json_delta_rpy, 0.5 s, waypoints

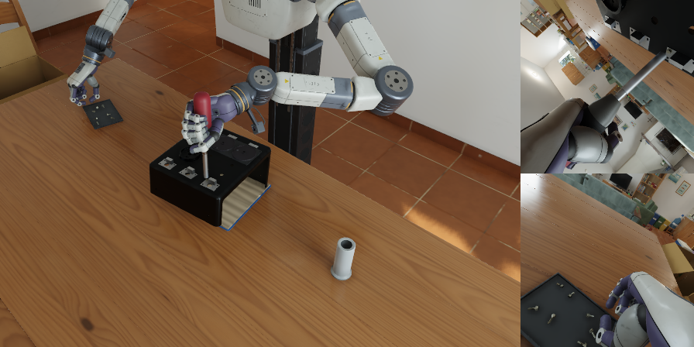R 525 -376 786, 7 17 -98, 99 -10 5, 3, tips 18 34 107, 18 61 108, 6 44 75, -10 40 66, -21 39 60. L 634 323 1041, 86 50 -5, -48 85 19, 0, tips 35 -57 106, 20 -34 73, 5 -35 74, -9 -30 72, -21 -28 70. Base. Camera 1078 919 1611, -55 -50 -66, -67 74 0

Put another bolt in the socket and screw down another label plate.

{"right": {"position": {"x": -0.4, "y": -0.1, "z": -0.3}, "thumb": {"thumb_x": 0.1, "thumb_y": -0.1, "thumb_z": 0.4}, "index": {"index_x": 0.6, "index_y": -0.8, "index_z": -0.1}, "middle": {"middle_x": -0.3, "middle_y": -0.7, "middle_z": -0.2}, "ring": {"ring_x": 0.0, "ring_y": 0.0, "ring_z": 0.1}, "little": {"little_x": 0.1, "little_y": 0.2, "little_z": 0.3}}, "left": {"position": {"x": -1.1, "y": -2.7, "z": 1.6}, "rotation": {"roll": -0.2, "pitch": 0.3, "yaw": 0.0}, "thumb": {"thumb_x": -0.4, "thumb_y": -13.5, "thumb_z": -6.8}, "index": {"index_x": 0.7, "index_y": -9.0, "index_z": -17.9}, "middle": {"middle_x": 0.2, "middle_y": -8.3, "middle_z": -23.2}, "ring": {"ring_x": 0.0, "ring_y": -11.0, "ring_z": -25.0}, "little": {"little_x": -2.1, "little_y": -12.7, "little_z": -25.6}}, "base": {"forward": 0.0, "left": 0.2, "turn_left": 0.0}}
